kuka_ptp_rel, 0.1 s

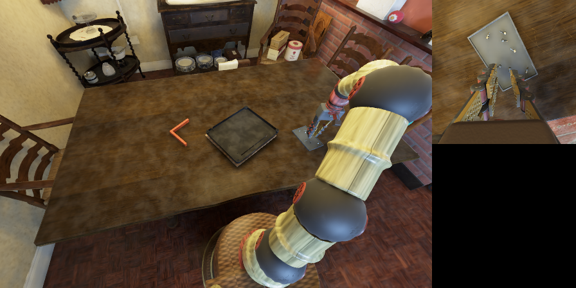R joints 45 20 25 81 1 55 -28, 475 -437 834, 0 1 -100, -30 -95 -1, 24. Torso joints 46. Base. Camera 46 171 1528, 56 -13 -82, -22 -97 0

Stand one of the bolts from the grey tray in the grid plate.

PTP_REL {A1 0.23, A2 0.33, A3 0.23, A4 -0.06, A5 -0.19, A6 -0.64, A7 2.02}
